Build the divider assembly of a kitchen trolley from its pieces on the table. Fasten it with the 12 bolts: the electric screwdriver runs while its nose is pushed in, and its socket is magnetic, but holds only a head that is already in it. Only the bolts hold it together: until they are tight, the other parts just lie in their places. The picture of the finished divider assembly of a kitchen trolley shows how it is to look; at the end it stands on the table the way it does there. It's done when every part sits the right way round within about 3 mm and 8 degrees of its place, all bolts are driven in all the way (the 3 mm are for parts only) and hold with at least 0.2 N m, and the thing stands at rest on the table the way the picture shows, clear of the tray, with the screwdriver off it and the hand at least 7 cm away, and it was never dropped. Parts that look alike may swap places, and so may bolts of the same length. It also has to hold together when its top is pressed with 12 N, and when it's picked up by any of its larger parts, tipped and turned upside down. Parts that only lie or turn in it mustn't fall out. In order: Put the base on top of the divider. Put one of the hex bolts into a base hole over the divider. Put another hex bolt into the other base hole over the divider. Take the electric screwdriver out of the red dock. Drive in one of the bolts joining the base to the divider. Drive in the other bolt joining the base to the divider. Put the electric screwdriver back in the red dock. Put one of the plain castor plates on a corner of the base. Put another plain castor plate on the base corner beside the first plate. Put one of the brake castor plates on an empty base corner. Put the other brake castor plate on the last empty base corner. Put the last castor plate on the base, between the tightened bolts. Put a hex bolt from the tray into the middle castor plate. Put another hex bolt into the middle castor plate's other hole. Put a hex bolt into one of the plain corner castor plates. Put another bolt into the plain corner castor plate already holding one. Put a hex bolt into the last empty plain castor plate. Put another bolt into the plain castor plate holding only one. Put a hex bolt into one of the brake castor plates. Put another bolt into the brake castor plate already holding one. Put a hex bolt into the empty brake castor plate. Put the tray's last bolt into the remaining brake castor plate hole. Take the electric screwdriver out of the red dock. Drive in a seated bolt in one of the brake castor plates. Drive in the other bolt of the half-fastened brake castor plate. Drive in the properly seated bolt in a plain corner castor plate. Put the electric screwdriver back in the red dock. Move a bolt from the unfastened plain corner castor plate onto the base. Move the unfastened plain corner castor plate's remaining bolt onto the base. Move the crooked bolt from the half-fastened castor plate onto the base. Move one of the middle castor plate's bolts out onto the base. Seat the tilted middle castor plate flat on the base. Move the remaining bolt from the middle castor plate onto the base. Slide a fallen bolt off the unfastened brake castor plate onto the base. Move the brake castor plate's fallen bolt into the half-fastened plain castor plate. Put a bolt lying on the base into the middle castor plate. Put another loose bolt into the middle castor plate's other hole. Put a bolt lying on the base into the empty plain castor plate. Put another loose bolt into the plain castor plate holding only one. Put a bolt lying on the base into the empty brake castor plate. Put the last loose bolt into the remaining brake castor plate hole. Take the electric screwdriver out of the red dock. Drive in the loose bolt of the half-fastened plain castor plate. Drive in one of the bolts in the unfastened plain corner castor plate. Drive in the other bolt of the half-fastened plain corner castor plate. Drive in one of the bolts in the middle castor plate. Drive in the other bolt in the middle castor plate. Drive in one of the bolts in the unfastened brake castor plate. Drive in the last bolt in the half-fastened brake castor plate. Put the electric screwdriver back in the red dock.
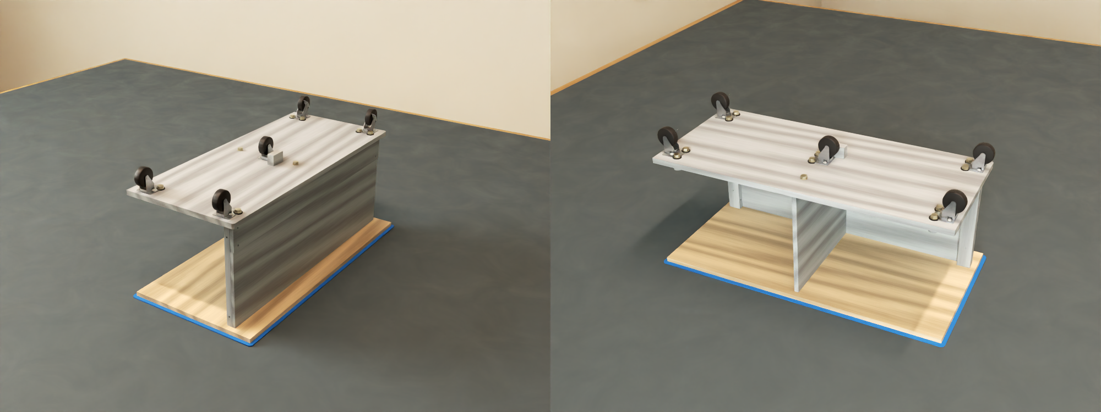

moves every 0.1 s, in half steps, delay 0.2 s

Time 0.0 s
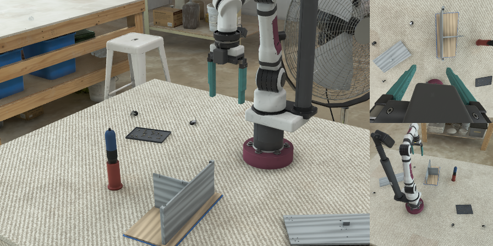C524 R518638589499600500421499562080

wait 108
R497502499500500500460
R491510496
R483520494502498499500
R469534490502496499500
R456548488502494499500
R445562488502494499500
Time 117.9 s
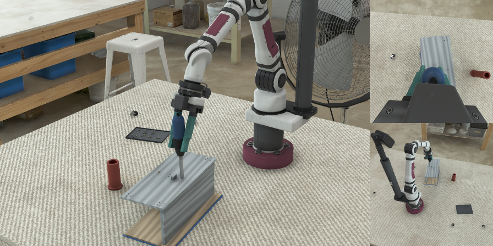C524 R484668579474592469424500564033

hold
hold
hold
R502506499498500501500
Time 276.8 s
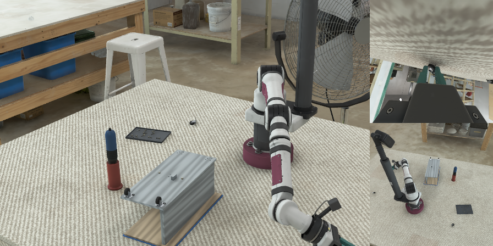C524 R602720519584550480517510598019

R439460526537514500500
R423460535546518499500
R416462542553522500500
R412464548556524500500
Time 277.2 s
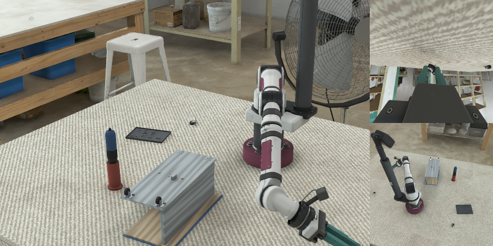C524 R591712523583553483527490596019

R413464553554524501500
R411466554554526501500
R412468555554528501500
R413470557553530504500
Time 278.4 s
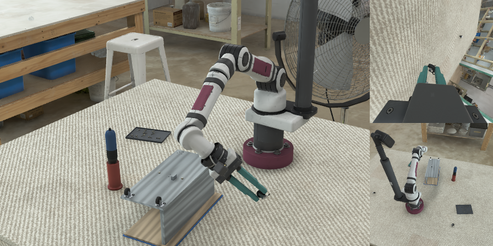C524 R537691559572570498570428502019

R431466577553538508500
R432472578552540509500
R435478579553540511500
R438488580554542510500
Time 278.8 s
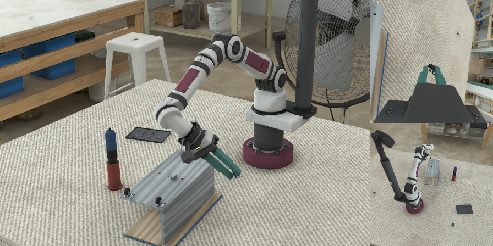C524 R522684574568573504567440457019

R442496580554542510500
R448506574552540509500
R455516565549538509500
R465522552539530508500
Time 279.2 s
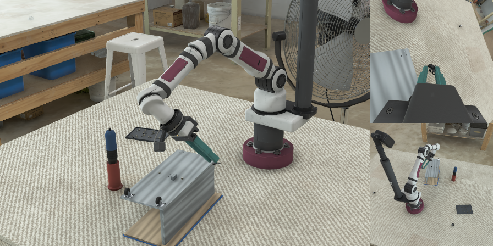C524 R509682590565576511551468420019

R475522537529522506500
R485520522516512504500
R494516510
R499510503503500501500
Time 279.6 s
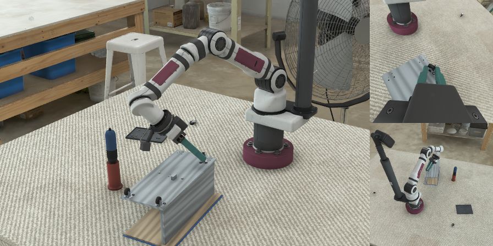C524 R502686600564575517534492406019

hold
hold
hold
hold
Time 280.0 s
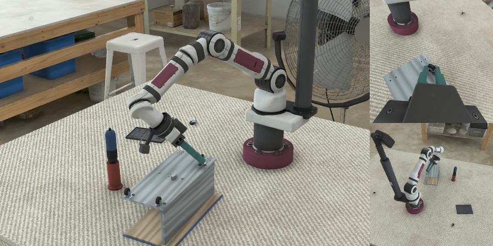C524 R502688600563575518534494406019

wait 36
R500502500
R498506501500498500500
R498508501501496502500
R498510501501496502500
R498508501
R498506501498498501515
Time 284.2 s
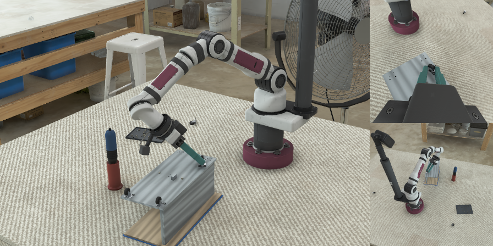C524 R502689600563576519535494407019

R500502500498500501509
R500502500500500500500
R500500500
hold
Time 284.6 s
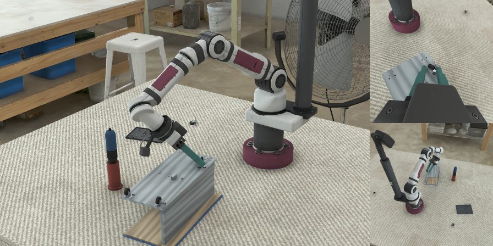C524 R501690601562576519536494407028

R500496500
R497494499
R495486499
R495476499500500500494
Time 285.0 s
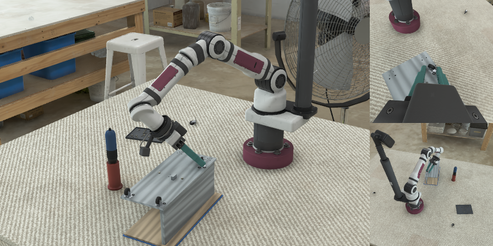C524 R501690601562576519536494407028

R495470499497494502500
R496470500493488504500
R499476503489478509504
R502482508485466513500
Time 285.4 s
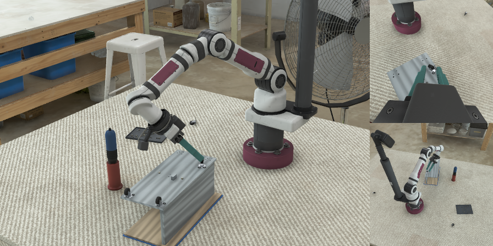C524 R500684600561577520539493408028

R505488509481456515500
R505496509479448519500
R504500507478444522500
R502502503479444524500
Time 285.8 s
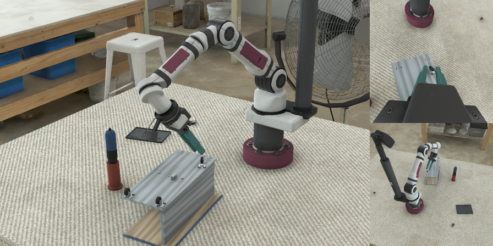C524 R501681602547585524563487423022

R501502502480444525500
R502502499482444524500
R503502498484448521500
R506502499487456517500
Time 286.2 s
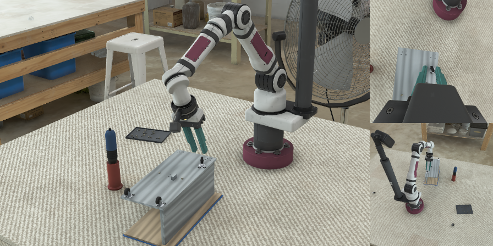C524 R501682603521595524590491458022

R506500499488466511500
R503500498492478507500
R502500499498488504500
hold
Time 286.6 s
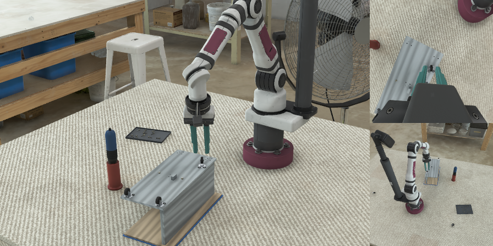C524 R502682603503598518599499487022

hold
hold
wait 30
R500504500
R500508500498498501503
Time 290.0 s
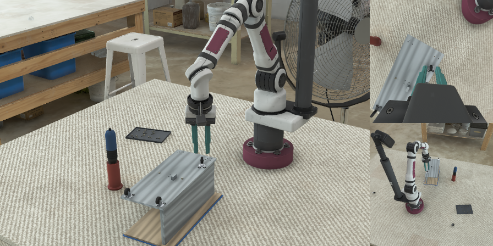C524 R502682603502598518600500490022

R501514502
R501518502499498498500
R500522500499498498495
R500522500500498500500
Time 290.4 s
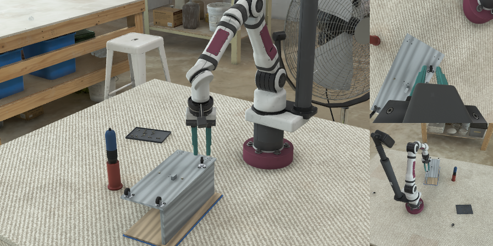C524 R502685603501599517600500491025

R500518500
R500512500
hold
hold
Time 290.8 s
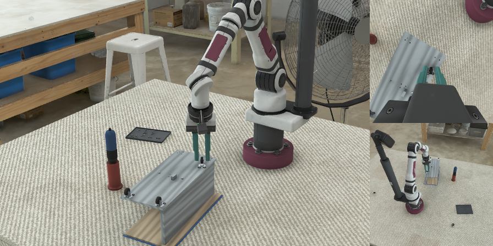C524 R502689603502598517600500492020

R500500500500500500480
hold
hold
hold
hold
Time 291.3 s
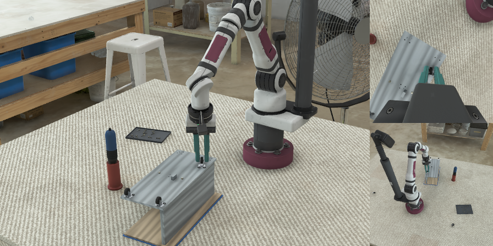C524 R502689603502598517600500492010

hold
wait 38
R500496500
R501492502
R505486509498508501500
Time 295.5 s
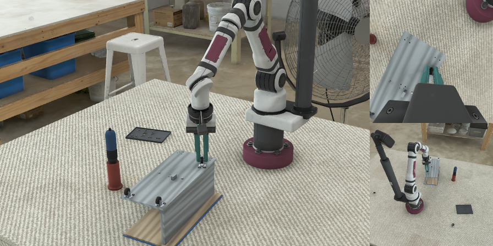C524 R502689603502598517600500492010

R509482516499518503500
R517484525501528502500
R522488534503538501500
R524496537503540501500
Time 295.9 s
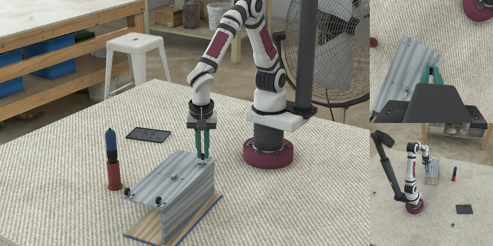C524 R503687604502599516599501486010

R523502533503536501500
R518506524503526501500
R511506515503516501500
R504504507502508499500
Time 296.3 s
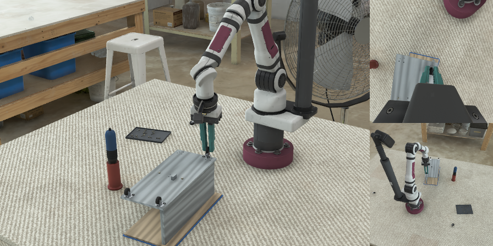C524 R508685611505599516592502460010

hold
hold
hold
hold
